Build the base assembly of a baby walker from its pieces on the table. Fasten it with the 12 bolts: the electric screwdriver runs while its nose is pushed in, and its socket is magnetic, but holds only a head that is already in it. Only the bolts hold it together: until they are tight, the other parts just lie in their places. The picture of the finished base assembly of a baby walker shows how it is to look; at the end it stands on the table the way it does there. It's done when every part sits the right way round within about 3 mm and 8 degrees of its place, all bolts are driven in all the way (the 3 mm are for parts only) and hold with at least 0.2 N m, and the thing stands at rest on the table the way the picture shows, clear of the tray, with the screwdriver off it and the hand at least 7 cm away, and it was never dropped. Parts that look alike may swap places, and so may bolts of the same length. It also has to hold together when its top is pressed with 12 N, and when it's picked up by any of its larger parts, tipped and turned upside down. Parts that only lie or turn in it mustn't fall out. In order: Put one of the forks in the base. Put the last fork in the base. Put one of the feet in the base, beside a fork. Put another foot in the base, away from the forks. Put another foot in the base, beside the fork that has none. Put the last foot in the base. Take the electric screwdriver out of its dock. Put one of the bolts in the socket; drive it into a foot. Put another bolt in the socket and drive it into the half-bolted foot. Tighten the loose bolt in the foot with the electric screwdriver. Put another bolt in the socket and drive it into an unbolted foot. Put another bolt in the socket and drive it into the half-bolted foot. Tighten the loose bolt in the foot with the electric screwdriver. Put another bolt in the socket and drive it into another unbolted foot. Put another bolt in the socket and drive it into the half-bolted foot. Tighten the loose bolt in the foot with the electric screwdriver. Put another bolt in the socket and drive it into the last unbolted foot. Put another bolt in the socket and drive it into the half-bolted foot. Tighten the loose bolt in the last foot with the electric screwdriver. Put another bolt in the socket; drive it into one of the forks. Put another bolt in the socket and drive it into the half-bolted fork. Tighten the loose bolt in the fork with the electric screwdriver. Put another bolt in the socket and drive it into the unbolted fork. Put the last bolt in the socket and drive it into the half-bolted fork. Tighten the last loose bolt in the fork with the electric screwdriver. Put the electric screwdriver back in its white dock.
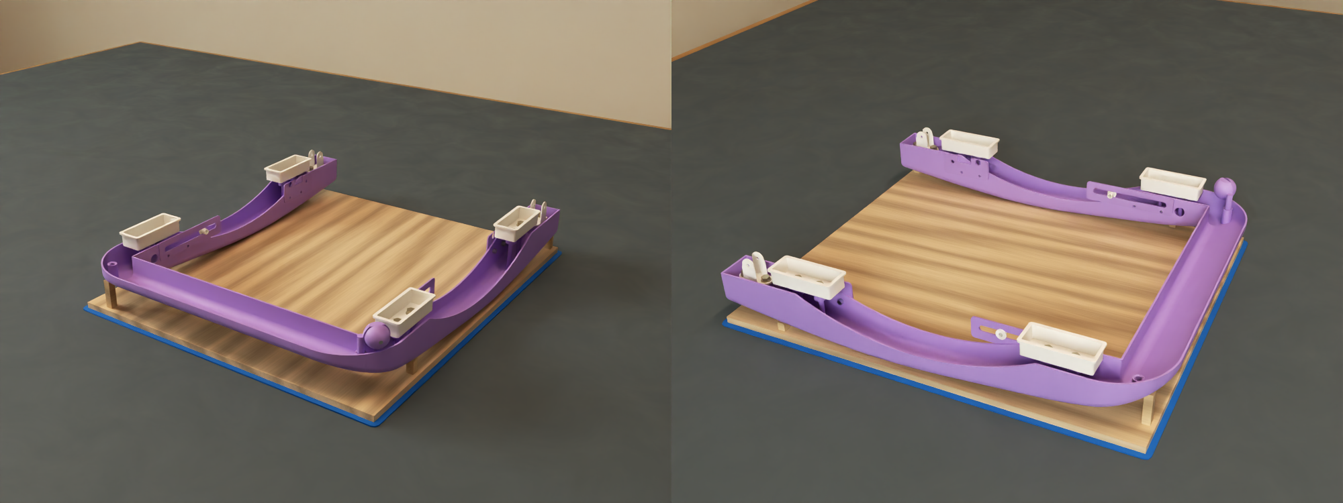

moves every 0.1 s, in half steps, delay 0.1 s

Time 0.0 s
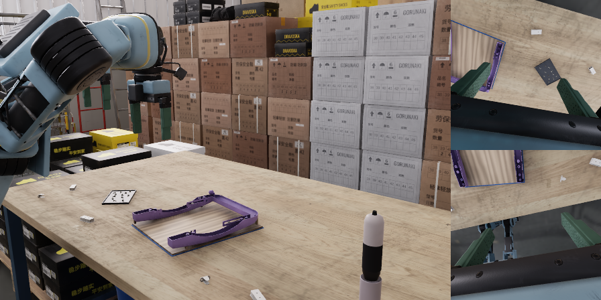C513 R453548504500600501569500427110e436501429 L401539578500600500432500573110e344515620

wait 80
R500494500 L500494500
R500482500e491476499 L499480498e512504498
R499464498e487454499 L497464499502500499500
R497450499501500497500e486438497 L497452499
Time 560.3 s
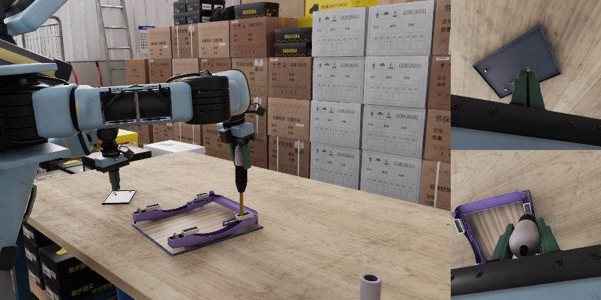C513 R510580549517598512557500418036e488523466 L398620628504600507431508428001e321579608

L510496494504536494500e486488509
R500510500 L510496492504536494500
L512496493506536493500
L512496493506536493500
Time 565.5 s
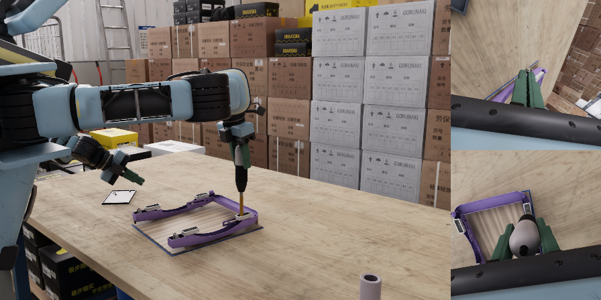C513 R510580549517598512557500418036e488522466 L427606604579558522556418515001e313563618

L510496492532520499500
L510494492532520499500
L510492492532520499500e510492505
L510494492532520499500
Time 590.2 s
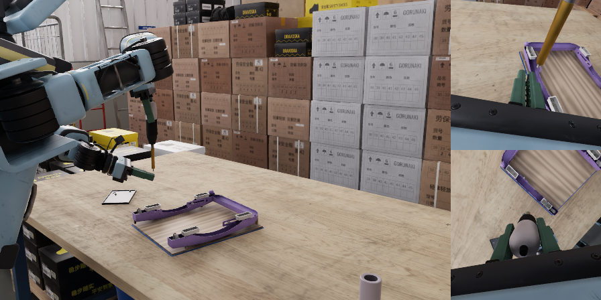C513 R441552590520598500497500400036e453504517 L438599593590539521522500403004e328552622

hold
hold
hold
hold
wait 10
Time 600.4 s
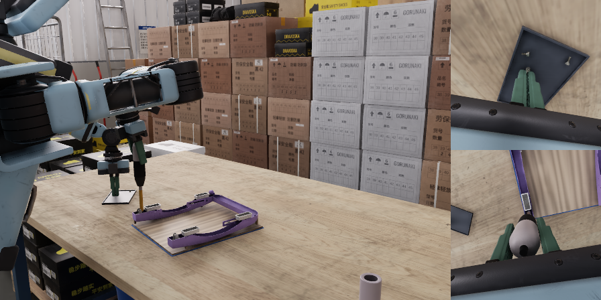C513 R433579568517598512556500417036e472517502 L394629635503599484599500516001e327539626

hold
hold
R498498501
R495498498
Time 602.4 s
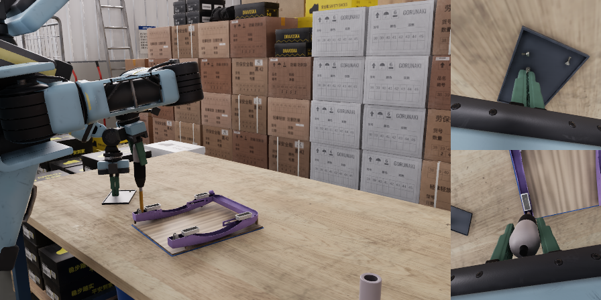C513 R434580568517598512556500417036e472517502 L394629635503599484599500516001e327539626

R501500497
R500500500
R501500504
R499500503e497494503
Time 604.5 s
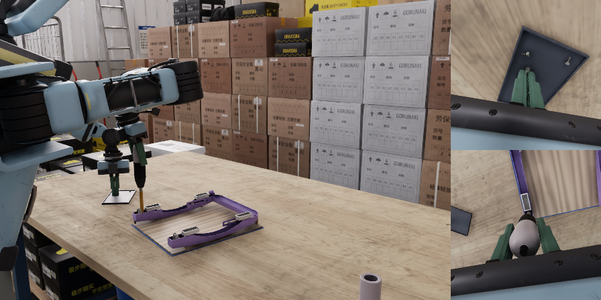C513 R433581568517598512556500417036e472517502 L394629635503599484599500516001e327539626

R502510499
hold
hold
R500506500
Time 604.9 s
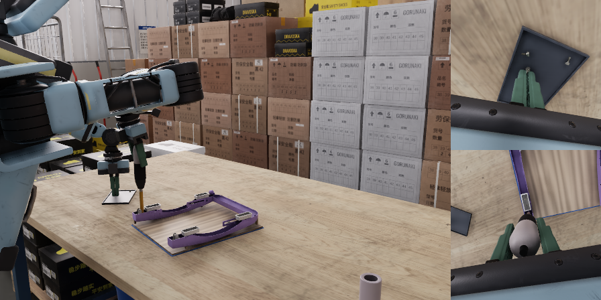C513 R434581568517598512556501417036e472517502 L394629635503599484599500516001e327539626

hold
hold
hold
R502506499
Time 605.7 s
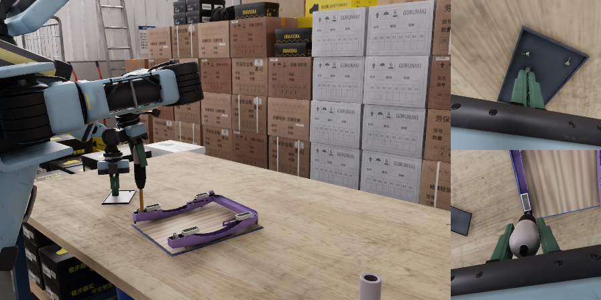C513 R434581568517598512556501417036e472518502 L394629635503599484599500516001e327539626

R502498499
R500498500
R500500500
R500500500
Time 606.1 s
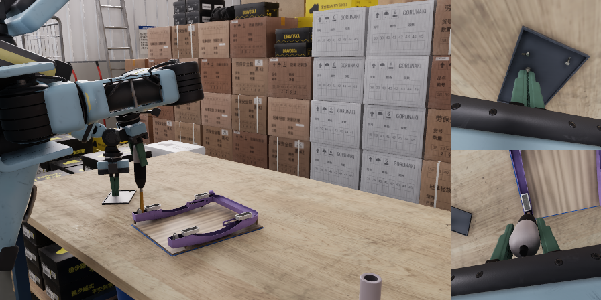C513 R434581568517598512556501417036e472517502 L394629635503599484599500516001e327539626

hold
hold
hold
hold
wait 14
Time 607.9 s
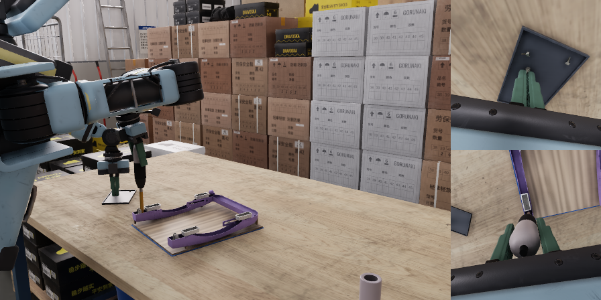C513 R434581568517598512556501417036e472517502 L394629635503599484599500516001e327539626

hold
hold
hold
hold
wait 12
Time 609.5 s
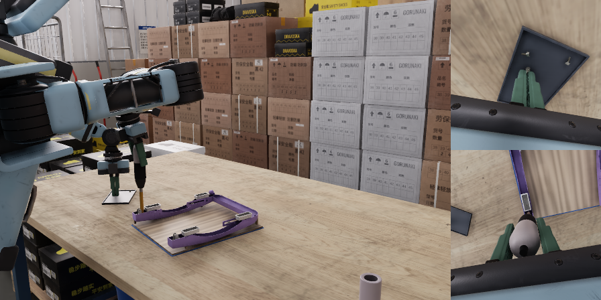C513 R434581568517598512556501417036e472517502 L394629635503599484599500516001e327539626

hold
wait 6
R500494500 L501490497501502497500
R500486500 L507468495502504495500
R501466502500498500500 L518456487509512486500
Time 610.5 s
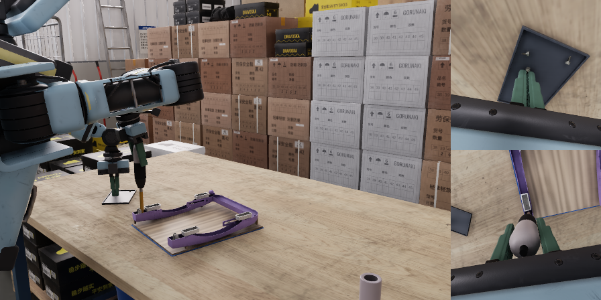C513 R434581568517598512556501417036e472517502 L394627635504599484599499515001e325538626

R502444506500496500500 L532462471518526474500e475474503
R507434525500484500500 L541474461522536468500
R516430554500464500500 L545480461522538464500
R522432573500450500500 L543486462524536463500
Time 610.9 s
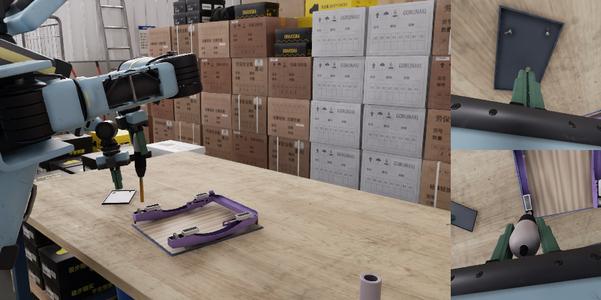C513 R435569572516598513564500423036e471511502 L402619629521598496598479493001e320534627

R523428581500446500500 L543482462524536463500
R521432578502450499500 L544480459527536464500
R516440571502454499500 L544478459529536465500
R512464553502464499500 L544476459532534466500
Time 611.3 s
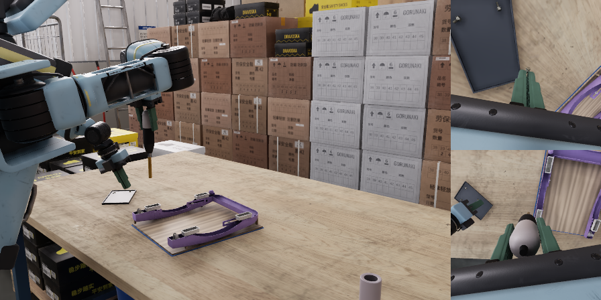C513 R439554589509598518588501452036e464508509 L412616620546589505583459461001e316536627

R507496534502476499500 L542478458534532466500
R502512516502488499500 L544478458537530467500
L544476458539526468500
R500498500 L544474458544524468500
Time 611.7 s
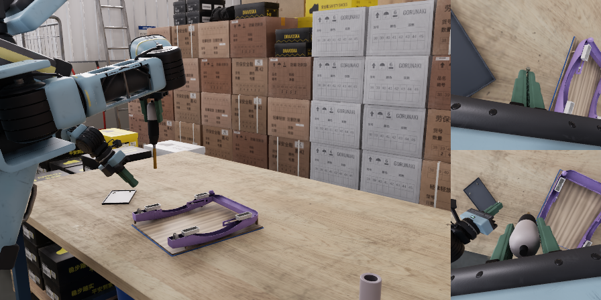C513 R440553595506598520594501466036e462509512 L421611611568572513560456433001e316543625

Re498492501 L543476460546522469500
L543476462547520471500
L541474461547520471500e524542489
L538472460545518472500
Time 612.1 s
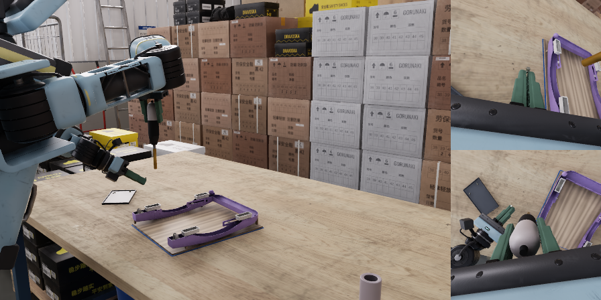C513 R440553595507598520594501466036e462508512 L431605603584550522539473412001e320553623

L536472460543518473500
L532476466538516477500
L522484474528510483500
L514490486517506489500
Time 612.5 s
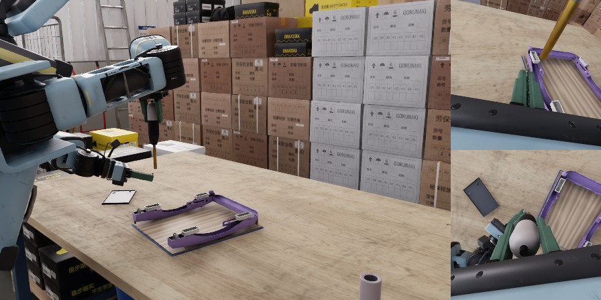C513 R440553595507598520594501466036e462508512 L438600595593527523525496403001e325560620

L506496493
hold
hold
hold
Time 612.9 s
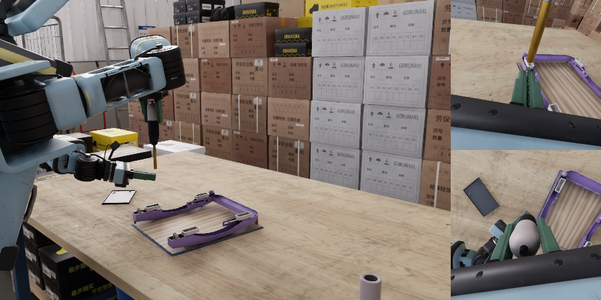C513 R440553595507598520594501466036e462509512 L440599594595523522523500403001e326561620

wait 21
R500502500
R497506499
R497508499
R499506498
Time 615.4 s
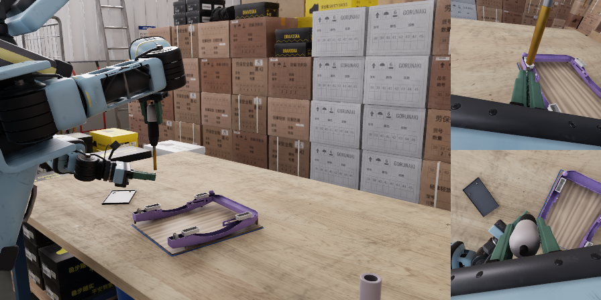C513 R440554595507598520594501466036e462509512 L440599594595523522523500403001e326560620

R499506498
R500506500
hold
R500500500
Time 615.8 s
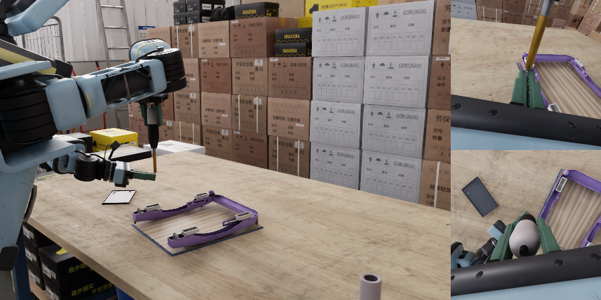C513 R440556595506598520594501466036e462510512 L440599594595524522523500403001e326560620

R499500498
R497500499
R497500499
hold
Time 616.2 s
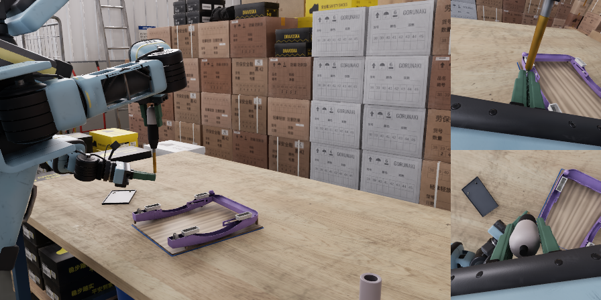C513 R440556595507598520594501466036e462510512 L440599594595524522523500403001e326560620

R497500499
R496498500
L500498500500500504500
R498500501 L497498499497500514500
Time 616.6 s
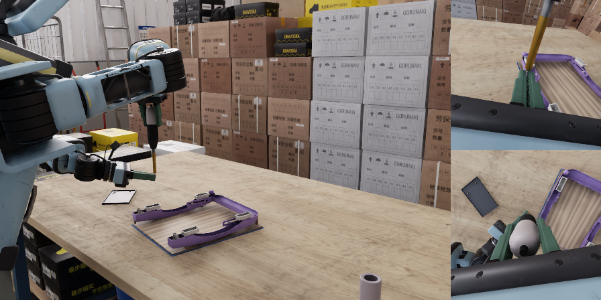C513 R440556595507598520594500466036e462510512 L439599594594525522523500403001e326560620

R500500500 L497500499495500521500
R502500499 L497500499495500521500
L497498499497502514500
R502500499
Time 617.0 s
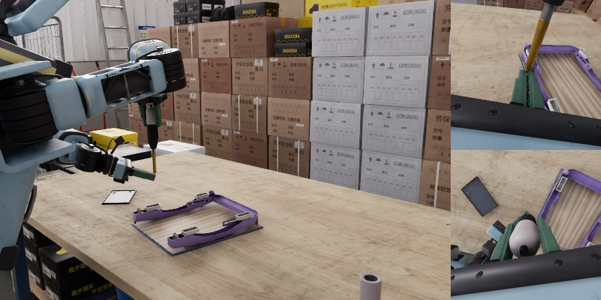C513 R440556595507598520594500466036e462510512 L439599593590539521522500403001e328553622

L498498501500500500500
L500498500
hold
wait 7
R500500500499504498500
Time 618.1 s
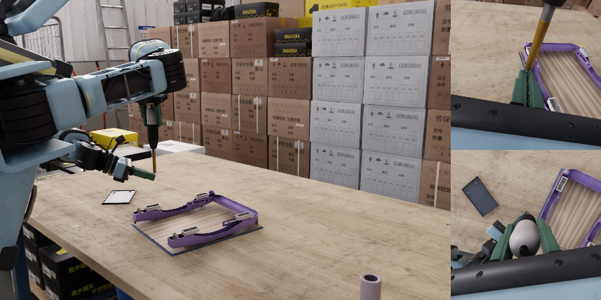C513 R440556595506598520594501466036e462510512 L439599594590539521522500403001e328553622

R502498499499530498500e490488506
R504498499500564500500
R503498497500580500500
R500500496500582500500e476488520
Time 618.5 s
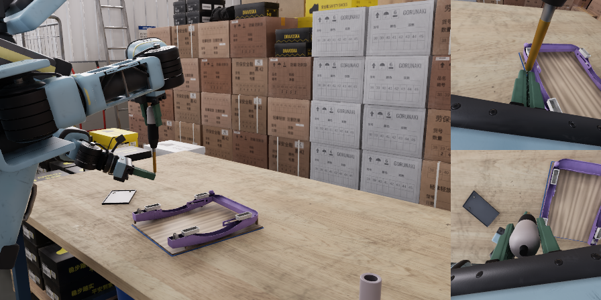C513 R441556595514598516574501433036e459508514 L439599593590539520522500403001e328553622

R503498497500582500500
R500496496500584500500
R500496496500584500500e471494520
R500498494500578500500
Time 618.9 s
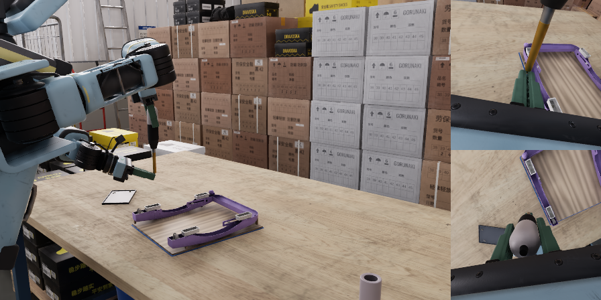C513 R441556594520598504520500402036e453507518 L439599593590539521522500403001e328553622

R499498496500552500500
hold
hold
hold
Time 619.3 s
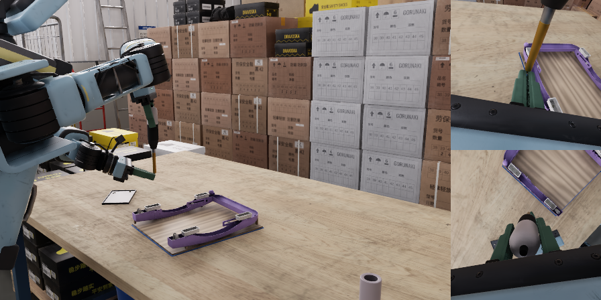C513 R441556593521598500497500400036e451507520 L439599594590539521522500403001e328553622

hold
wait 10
L500502500501500502514
L500502500501500502506
hold
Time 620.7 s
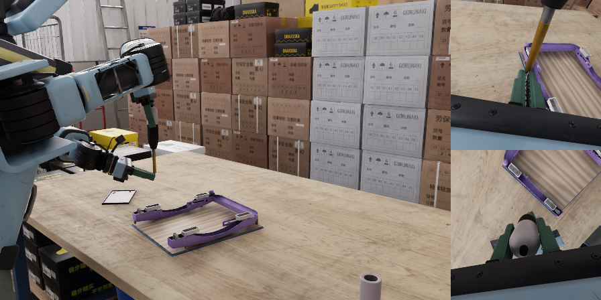C513 R441556593521598500498500400036e451507520 L439599594589540521522500403016e329553622

hold
R499498498
hold
R502494499
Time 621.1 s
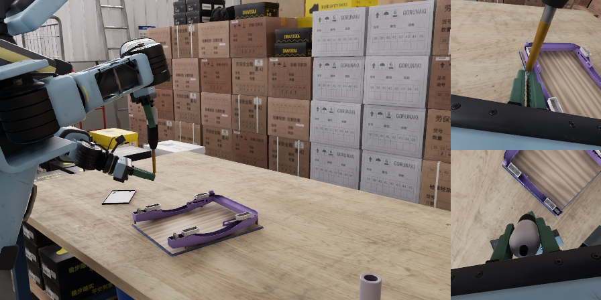C513 R441556593521598500498500400036e451507519 L439599594589540521522500403005e329553622

R500490500
R499486498
R499482496
R502480493
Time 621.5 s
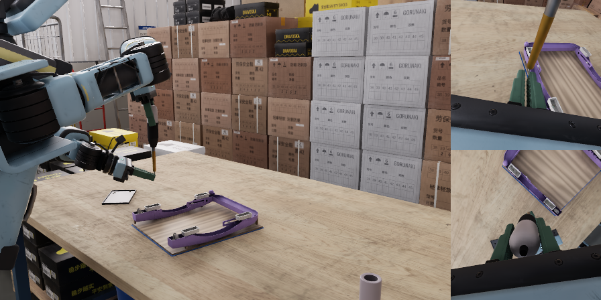C513 R441554593521598499498500400036e451506519 L439599594589540521522500403005e329553622

R504482488
R503486486
R503492490
hold
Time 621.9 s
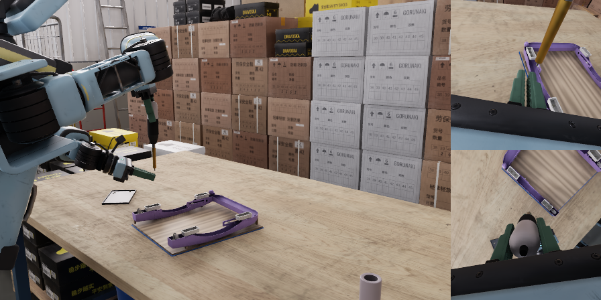C513 R442551591521598500498500400036e453504517 L439599593589540521522500403005e329553622

hold
hold
hold
hold
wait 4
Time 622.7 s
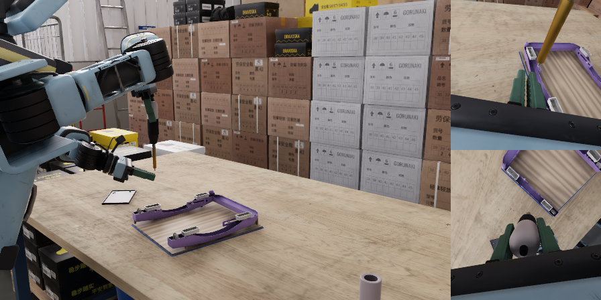C513 R442552591521598500498500400036e453505517 L439599594589540521522500403005e329553622

hold
hold
hold
hold
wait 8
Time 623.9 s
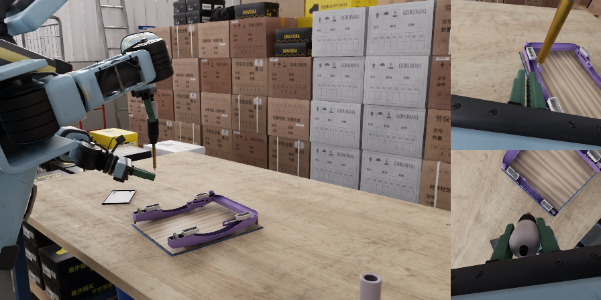C513 R442552591521598500498500400036e453505517 L439599594589540521522500403005e329553622

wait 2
R499500496500498500500 L494500502498500501506
R490512480500486500500e521496483 L476500511497498508500
R481526462500474500500 L457504523493494515500e472466515
R474538444500462500500 L443518546488492530500
R469540435501452502500 L440524568485490540500
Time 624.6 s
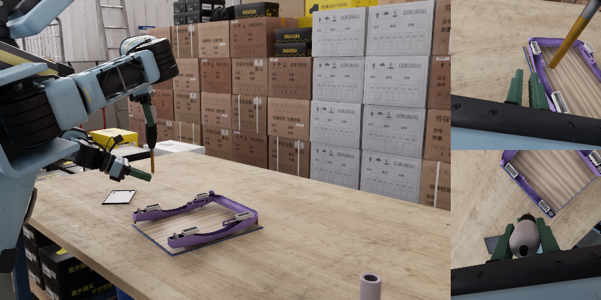C513 R440556586521598501508500400036e458505514 L434601596586546521524498403011e325550624

R468558429498450501500 L432546575482488548500
R470546434500452500500 L434534579480488548500
R472538444498460501500 L433532577480488548500
R479536457498470501500 L433532577483486550500
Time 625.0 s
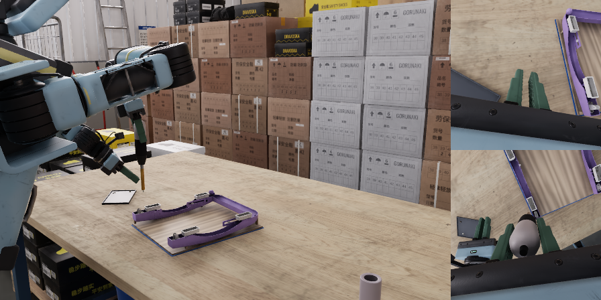C513 R433567570519598511546501411036e470509503 L418608614562576519535495406011e318531627

R487532477498482501500 L431530578483486550500
R494528490498492501500 L429530578480488548500e504478500
R497516497 L429530578480488548500
L432530573482488548500
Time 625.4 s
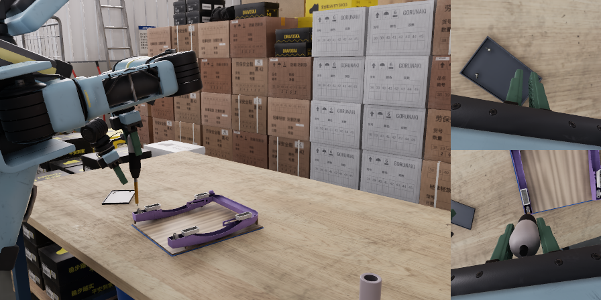C513 R430574566517598512556500417036e472512502 L402615630530595511546496411011e319525627

R500496500 L444524560483490541500
L455526545487490533500
L470530529493494520500
L484530515497498510500
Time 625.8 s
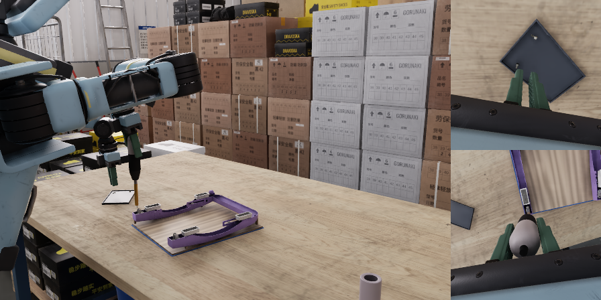C513 R430574566517598512556500417036e472512502 L391621642502600501553499415011e324528627

L493518505
hold
L500500500
R500498500
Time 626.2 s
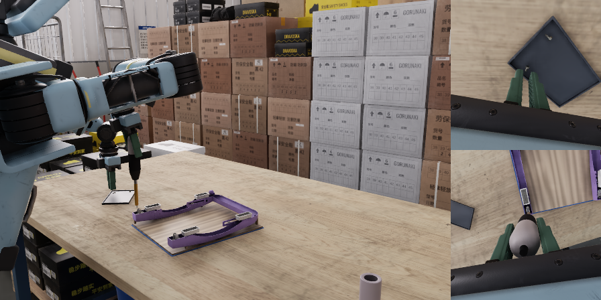C513 R430574566517598512556500417036e472512502 L390624643500600500553500415011e325529627

hold
hold
hold
hold
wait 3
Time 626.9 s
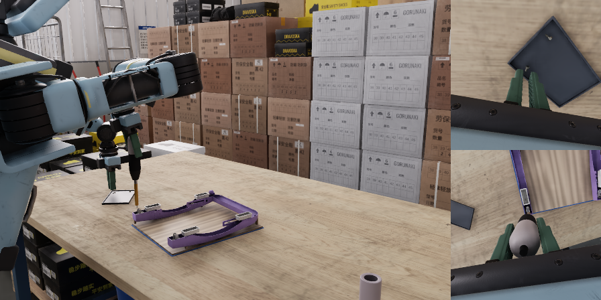C513 R430574566517598512556500417036e472512502 L390624643500600500553500415011e325529627

hold
hold
hold
hold
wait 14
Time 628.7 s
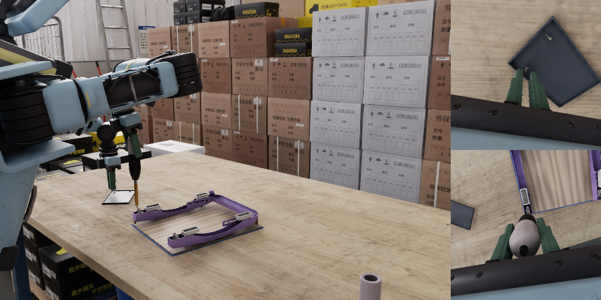C513 R430574566517598512556500417036e472512502 L390624643500600500553500415011e325529627

hold
hold
hold
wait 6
R498504501 L505504502
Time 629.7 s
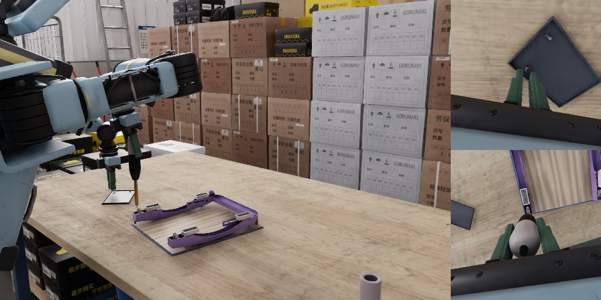C513 R430574566517598512556500417036e472512502 L390624643500600500553500415011e325529627

R498514501 L513512506
R498520501 L515516505
R498516501 L510516505
R498512501 L505514502500500500500
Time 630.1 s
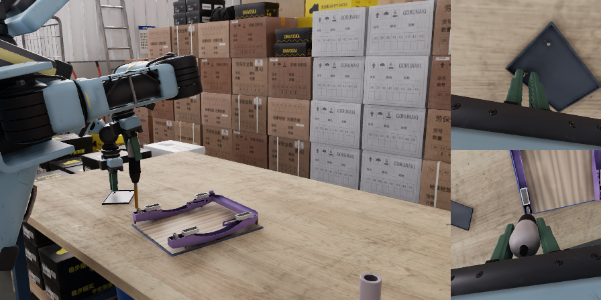C513 R430577566517598512556500417036e472515502 L392627644500600500553500415011e328531627

R497510499 L503512501
R499508498 L500508500
R500506500
L500502500
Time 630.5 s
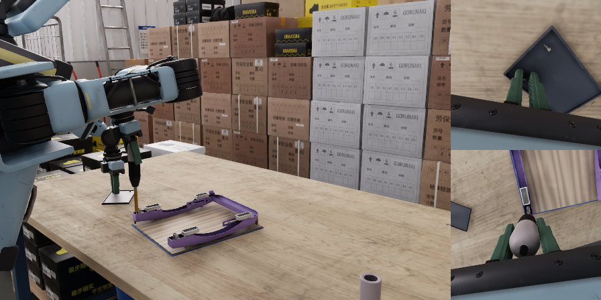C513 R430579566517598512556500417036e472516502 L392629645500600500553500415011e329533627

R498500501
hold
L500502500500500500495
hold
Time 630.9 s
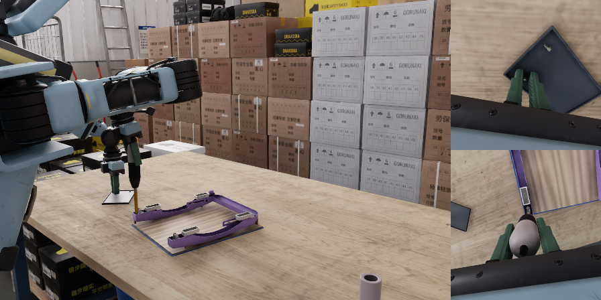C513 R430580566517598512556500417036e472516503 L392629645500600500553500415011e329533627

hold
hold
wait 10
R501496497
R501498497
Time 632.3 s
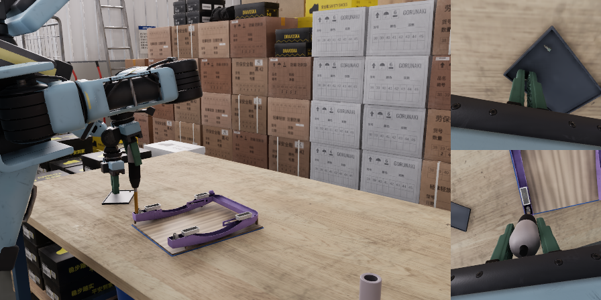C513 R430580566517598512556500417036e472516502 L392629645500600500553500415006e329533627

R500502500
R500504500
hold
hold
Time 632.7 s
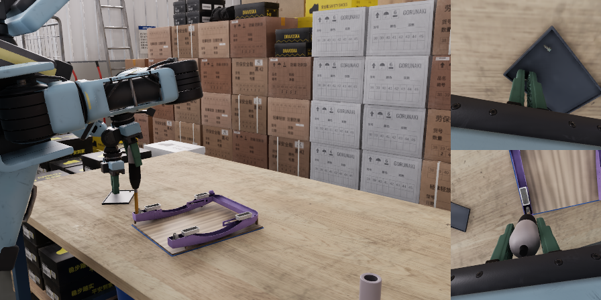C513 R430581566517598512556500417036e472516502 L392629645500600500553500415006e329533627

R499498503
hold
R497498499
R499498496
